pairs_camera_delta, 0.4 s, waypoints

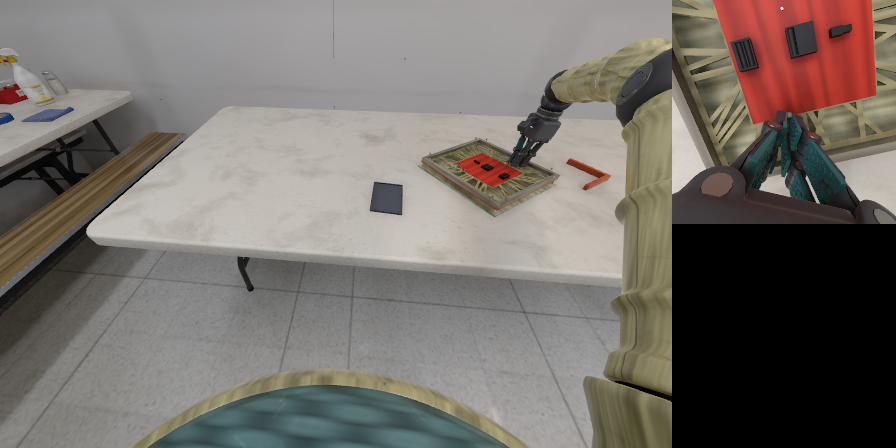R 629 -218 857, -4 72 70, 1 -70 72, 6. Base. Head 6 44. Camera 1257, 0 -71 -70

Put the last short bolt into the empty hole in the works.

position x=+2 y=+1 z=+2 grip=-6 | base forward=+0 left=+0 turn_left=+0.0
